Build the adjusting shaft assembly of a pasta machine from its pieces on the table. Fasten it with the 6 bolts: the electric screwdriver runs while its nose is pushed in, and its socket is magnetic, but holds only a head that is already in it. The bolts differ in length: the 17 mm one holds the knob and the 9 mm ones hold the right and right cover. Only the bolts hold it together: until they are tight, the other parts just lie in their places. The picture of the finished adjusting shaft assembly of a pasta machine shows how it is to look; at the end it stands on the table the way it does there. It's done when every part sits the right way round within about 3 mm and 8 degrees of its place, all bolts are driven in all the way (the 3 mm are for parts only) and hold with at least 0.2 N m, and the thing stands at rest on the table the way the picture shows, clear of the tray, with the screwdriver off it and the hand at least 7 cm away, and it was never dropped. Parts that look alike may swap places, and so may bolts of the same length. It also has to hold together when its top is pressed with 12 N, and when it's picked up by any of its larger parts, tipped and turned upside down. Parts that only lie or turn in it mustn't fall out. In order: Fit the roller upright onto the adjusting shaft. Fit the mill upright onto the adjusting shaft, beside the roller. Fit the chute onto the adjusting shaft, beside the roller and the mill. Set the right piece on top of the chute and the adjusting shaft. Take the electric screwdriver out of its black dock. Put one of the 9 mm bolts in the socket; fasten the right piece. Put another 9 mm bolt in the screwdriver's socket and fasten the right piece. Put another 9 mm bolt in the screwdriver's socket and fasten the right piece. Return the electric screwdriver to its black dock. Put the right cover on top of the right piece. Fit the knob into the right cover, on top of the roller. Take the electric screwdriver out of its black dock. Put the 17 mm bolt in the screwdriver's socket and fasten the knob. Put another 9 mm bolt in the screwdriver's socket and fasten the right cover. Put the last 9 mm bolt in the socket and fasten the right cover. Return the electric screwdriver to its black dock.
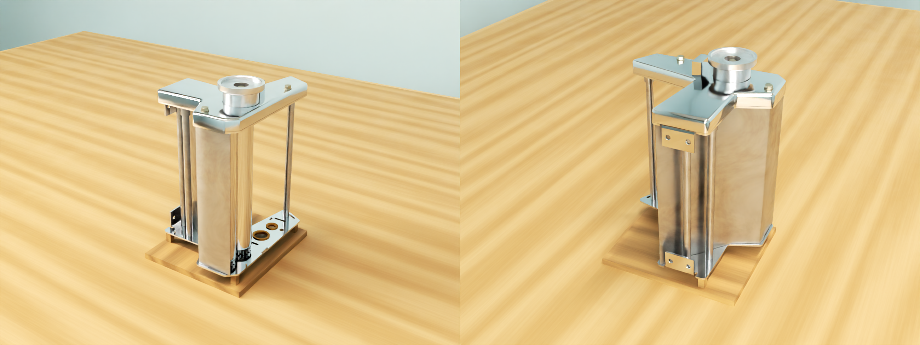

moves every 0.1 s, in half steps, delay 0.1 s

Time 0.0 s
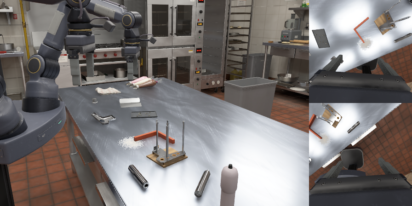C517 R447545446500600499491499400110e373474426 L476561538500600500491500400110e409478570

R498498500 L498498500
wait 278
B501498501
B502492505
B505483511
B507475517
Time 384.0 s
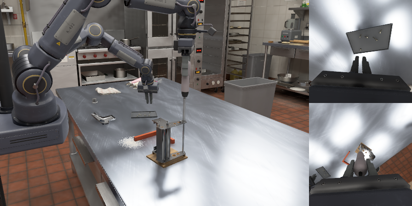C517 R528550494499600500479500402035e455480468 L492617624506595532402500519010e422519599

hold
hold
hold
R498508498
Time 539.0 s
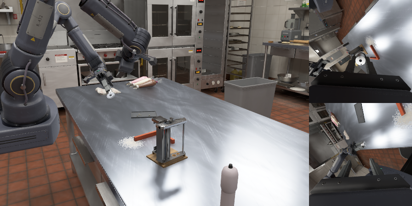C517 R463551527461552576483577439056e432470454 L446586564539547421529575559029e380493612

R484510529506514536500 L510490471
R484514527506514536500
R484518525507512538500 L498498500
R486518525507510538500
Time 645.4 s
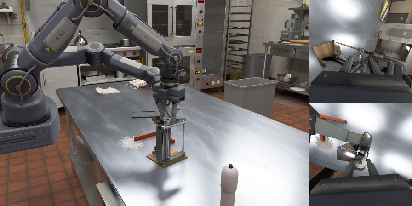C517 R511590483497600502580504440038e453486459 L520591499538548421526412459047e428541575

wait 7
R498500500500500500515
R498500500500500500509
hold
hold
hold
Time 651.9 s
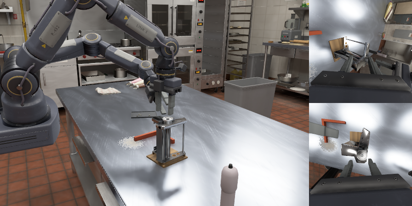C517 R507581482498600502571502430047e446480457 L509588512537555425530417453047e422529589

R459468485498534498500 L429484581517500511500
R459468485498536500500 L429484581517500511500
R459468485498536500500 L429484581519500513500
R457466483498536498500 L426482585521498513500
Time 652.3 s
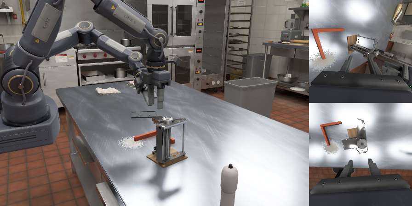C517 R498574478499600501549501413047e435472454 L494585531532567433537426444047e408511601

R451464483500532498500 L425482583521498513500
R455468485500528500500 L425484583521498513500
R473480492500516500500 L429484581521500513500
R490494497 L429484583521498515500
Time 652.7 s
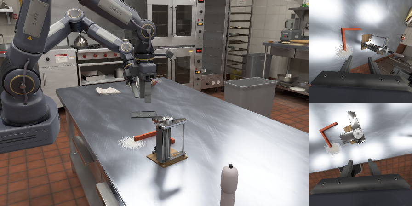C517 R490567475500600500529500404047e426468451 L479582548527579445544439434047e396497604

L429484581521498515500
L427482583523498512500
L425482583523498512500e442460498
L426482585523498512500
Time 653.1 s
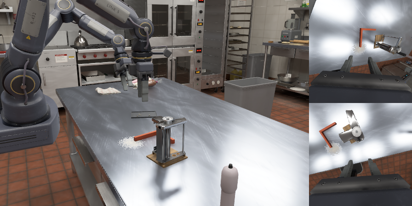C517 R489567475501600500528500404047e426468450 L466579563522587456549451428047e387489604

L428484585521498513500
L430484585521498513500
L428484585521498513500
L425482583521498511500
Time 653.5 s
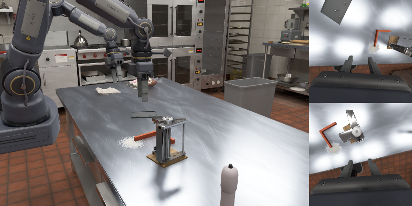C517 R489567475501600500528500404047e426468450 L452576581515594470554467422047e375482603

L427482583521498511500
L429482579519498511500
L429482579517498511500
L427482581517498509500
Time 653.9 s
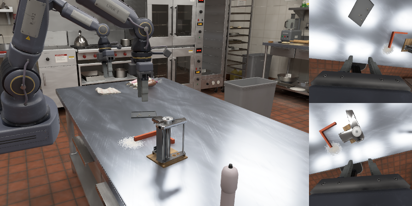C517 R489567475501600500528500404047e426468450 L437573598508598484557482420047e364476600

L429482581517498509500
L429482581517498509500
L435482575513498507500
L448486558510498505500
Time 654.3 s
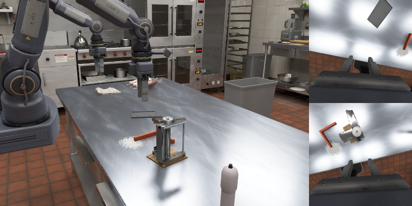C517 R489567475501600500528500404047e426468450 L421569617502600497559496420047e354472597

L468492534
hold
hold
hold
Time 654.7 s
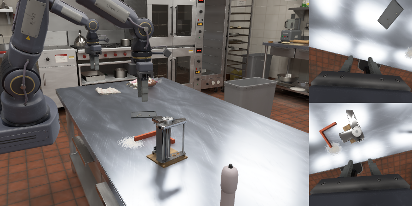C517 R489567475501600500528500404047e426468450 L416567623500600500560500420047e352472596

hold
L498498498
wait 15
B501496500
B504485500
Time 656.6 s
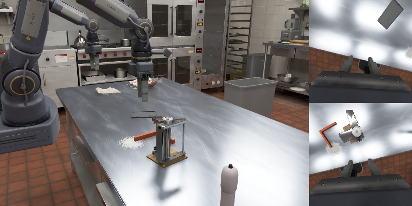C517 R489567475501600500528500404047e426468450 L416567623500600500560500420047e352472596

B509469500
B513455500
B514448500
B513449500
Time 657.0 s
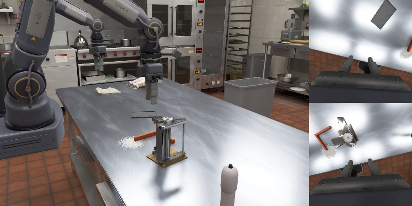C517 R499568464501600500528500404047e434468442 L426567612500600500560500420047e360472587

B512456500
B509469500
B504485500
hold
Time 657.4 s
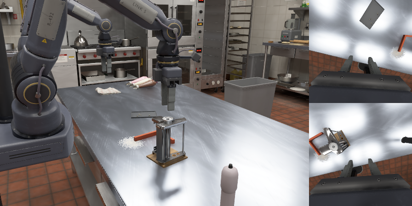C517 R511568451500600500528500404047e447468427 L438567599500600501560501420047e373472573

hold
hold
hold
hold
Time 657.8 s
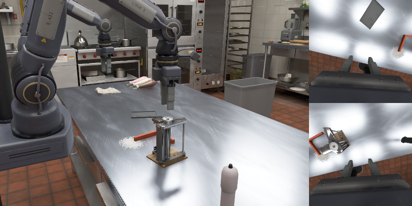C517 R510567452501600500528500404047e447468427 L436567600500600500560500420047e373471573

hold
hold
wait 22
R500498496500500500509
R508500473500494500500
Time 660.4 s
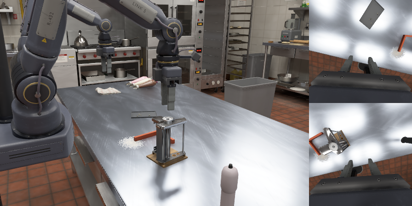C517 R510567452501600500528500404047e447468427 L437567600500600500560500420047e373472573

R518500443500484500500
R528502416500474500500
R534502404500468500500
R535502401500464500500
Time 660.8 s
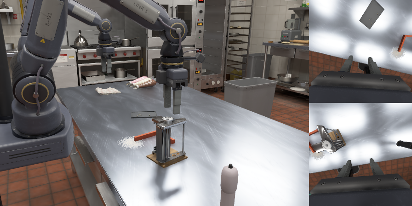C517 R513568442500600500538500407056e448469425 L437567600500600500560500420047e373472573

R534502406500462500500
R532502410500462500500
R532502412498462500500
R530502416498462500500
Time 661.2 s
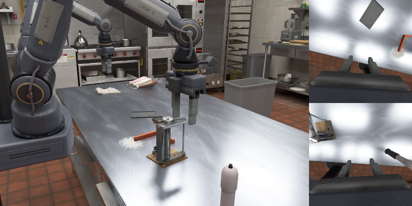C517 R520568423500600501561501420056e452472421 L437567600500600500560500420047e373472573

R528502416500462498500
R528500416500462498500
R530500416498462500500
R532502412498460500500
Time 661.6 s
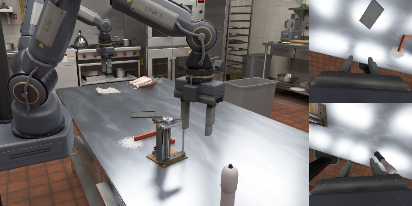C517 R527569403499600500582501442056e459478415 L437567600500600500560500420047e373472573

R532504410500462500500
R532506408500464500500
R532508410500466500500
R527510420500472498500
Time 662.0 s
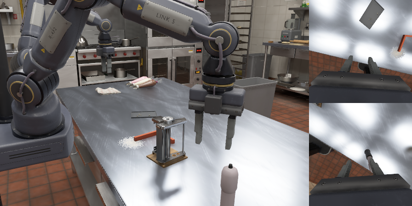C517 R533570387498600500593501463056e464484410 L437567600500600500560500420047e373472573

R520514439500482498500
R511522461498490498500
R505532482498494500500
R500524494
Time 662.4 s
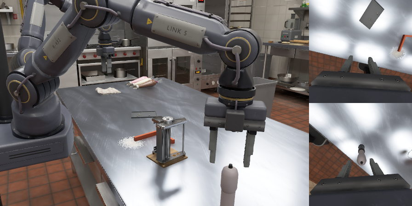C517 R538573374499600500597501477056e470493405 L437567600500600500560500420047e373472573

R498510498
R496500500500500498500
R496498500
hold
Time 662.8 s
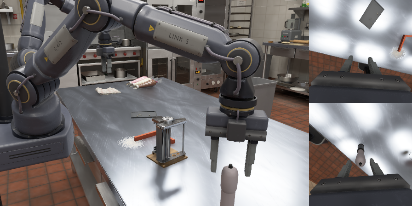C517 R538577373499600500598501478056e471495404 L437567600500600500560500420047e373472573

hold
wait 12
R498508500
R498522500
R498534500
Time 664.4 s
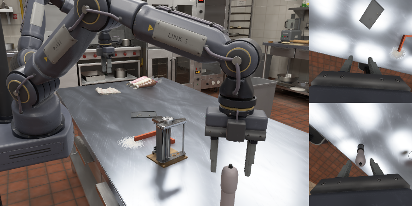C517 R538577373499600500598501478056e471495404 L437567600500600500560500420047e373472573

R498540498
R498536498
R496530500
R498516502
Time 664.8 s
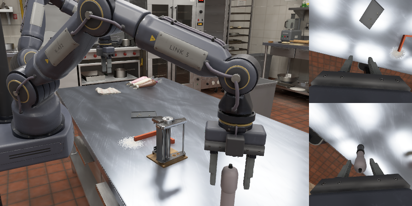C517 R538585372499600500598501478056e473498403 L437567600500600500560500420047e373472573

hold
hold
R498496500500498498460
R498496500500498498460
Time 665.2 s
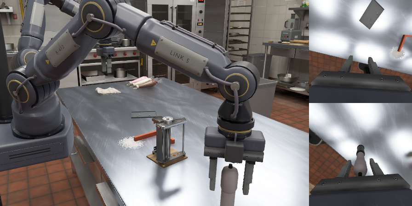C517 R538587373499600500598501478056e473499403 L437567600500600500560500420047e373472573

R496498500500500500460
R496498500
R498498500
R498498500500500500460
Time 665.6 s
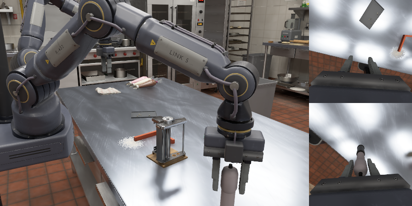C517 R538587373499600500598501479036e473498403 L437567600500600500560500420047e373472573

R498498500500500500490
R498498500500500500490
R498498500500500500490
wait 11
R498492500
R498472500
R498446500
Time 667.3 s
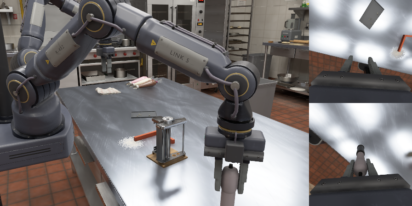C517 R538587372499600500598501479035e473499403 L437567600500600500560500420047e373472573

R498414502
R498396502
R498394502
R496402502
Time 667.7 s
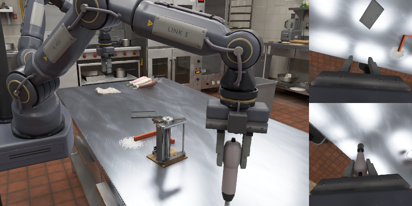C517 R538570372499600500598501479035e470494404 L437567600500600500560500420047e373471573

R493418509500504500500
R487432521500508500500
R479450542500514500500
R468456562500520500500
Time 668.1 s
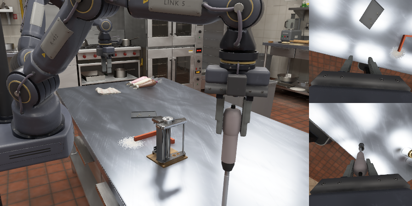C517 R537555375499600500597501475035e467489406 L437567600500600500560500420047e373472573

R459462583500528500500
R454468591500532500500
R450474596500534500500
R450474594500536500500
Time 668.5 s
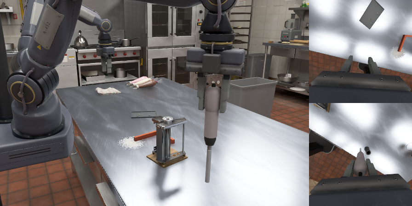C517 R530548392499600499590500456035e457478412 L437567600500600500560500420047e373472573

R452476593502538500500
R456478591502538500500
R458480589500538500500
R456478589500538500500
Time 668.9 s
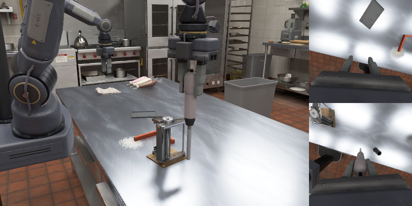C517 R520544411500600499575500434035e445470417 L437567600500600500560500420047e373472573

R454478589500538500500
R454476591502538500500
R454476593502536500500
R454478593502534500500
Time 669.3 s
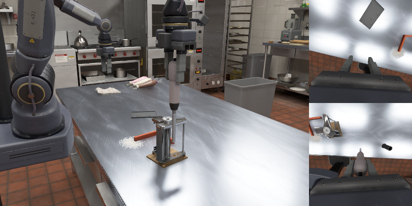C517 R512540430500600499554499416035e437466417 L437567600500600500560500420047e373472573

R452478595500534500500
R454478591500532500500
R459478583500526500500
R466482564502518500500
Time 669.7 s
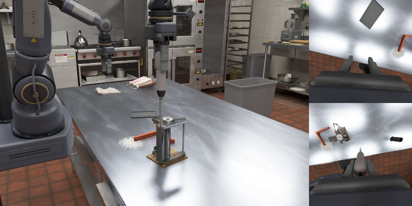C517 R503536449501600498534498406035e432465417 L437567600500600500560500420047e373472573

R480490535
hold
hold
hold
